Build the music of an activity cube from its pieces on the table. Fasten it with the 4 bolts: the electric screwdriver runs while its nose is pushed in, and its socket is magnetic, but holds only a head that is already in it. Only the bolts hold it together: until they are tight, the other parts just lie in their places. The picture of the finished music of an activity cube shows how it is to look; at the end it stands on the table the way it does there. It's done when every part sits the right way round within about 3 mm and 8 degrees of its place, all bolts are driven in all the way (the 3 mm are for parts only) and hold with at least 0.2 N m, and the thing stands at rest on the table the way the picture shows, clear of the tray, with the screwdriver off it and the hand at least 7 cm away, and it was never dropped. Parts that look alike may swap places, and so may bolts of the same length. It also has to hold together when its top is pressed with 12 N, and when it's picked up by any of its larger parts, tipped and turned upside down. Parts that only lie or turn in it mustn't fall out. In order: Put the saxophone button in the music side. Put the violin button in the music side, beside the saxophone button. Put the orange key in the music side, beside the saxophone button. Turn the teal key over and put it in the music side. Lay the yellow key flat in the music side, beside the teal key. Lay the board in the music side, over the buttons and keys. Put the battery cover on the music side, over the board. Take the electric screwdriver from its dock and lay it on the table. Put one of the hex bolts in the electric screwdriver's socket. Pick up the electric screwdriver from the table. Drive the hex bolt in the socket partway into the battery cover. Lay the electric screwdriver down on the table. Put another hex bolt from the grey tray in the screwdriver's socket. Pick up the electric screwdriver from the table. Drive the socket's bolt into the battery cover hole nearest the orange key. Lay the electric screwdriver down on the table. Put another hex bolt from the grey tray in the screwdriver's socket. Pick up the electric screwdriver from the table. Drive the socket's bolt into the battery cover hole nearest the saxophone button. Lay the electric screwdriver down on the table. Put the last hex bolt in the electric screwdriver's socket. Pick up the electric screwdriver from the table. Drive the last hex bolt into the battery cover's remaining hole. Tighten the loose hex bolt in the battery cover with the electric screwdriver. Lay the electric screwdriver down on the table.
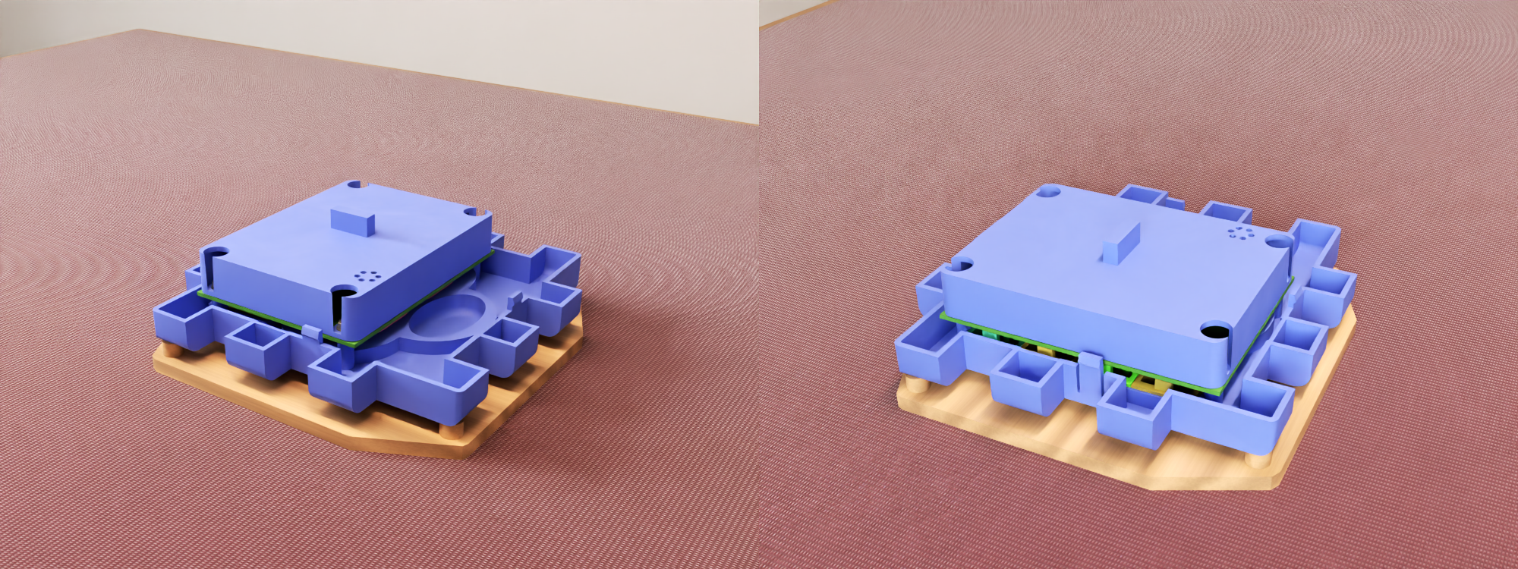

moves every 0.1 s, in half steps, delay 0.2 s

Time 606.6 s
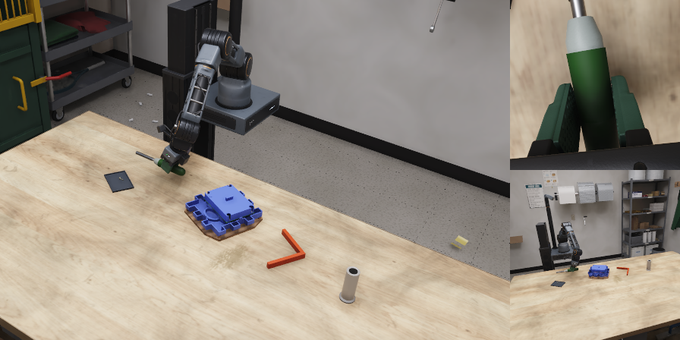C533 R444784678465591522553500585030e479683729

R500526500
R500512500
R500506500
R500502500
R502502501
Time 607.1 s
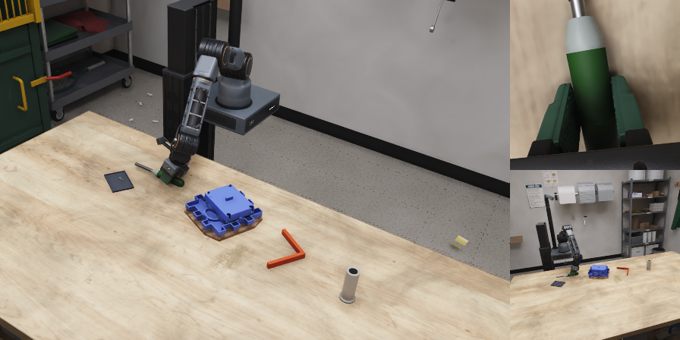C533 R443794679464591521552500586030e478689725

hold
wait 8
R500502500500500500515
R500502500500500500512
hold
hold
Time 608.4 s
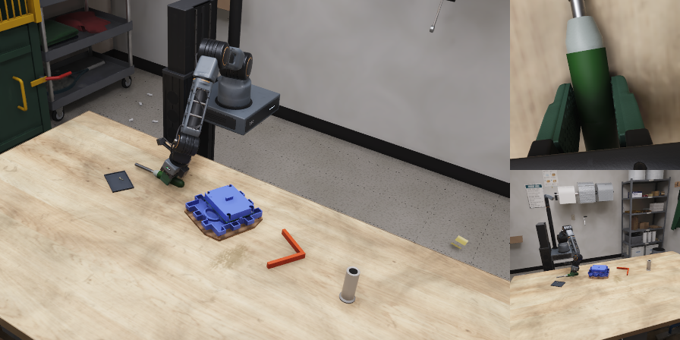C533 R443795679464591521552501586030e478689725

hold
hold
hold
hold
hold
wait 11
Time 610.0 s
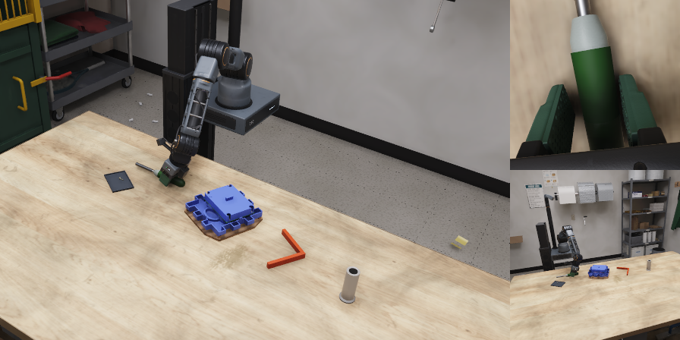C533 R443795679464591521552500586042e478689725

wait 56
R500498500
R500492500
R502484501
R501474503
R497466501501500498500
R489458500499500496500
R477460498499498491470
